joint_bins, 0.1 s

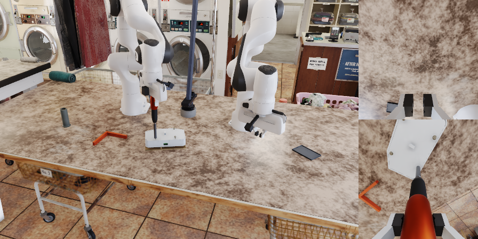R joints 21 -3 18 133 1 50 -102, 449 -42 263, 0 0 -100, 64 77 0, 34. L joints 14 -4 -26 144 -2 40 -36, 509 458 202, 0 0 -100, -43 -90 0, 12. Camera 1658 477 808, -85 -28 -44, -31 95 0

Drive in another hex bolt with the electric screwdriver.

128 128 128 128 128 128 128 2 128 128 128 128 128 128 128 37
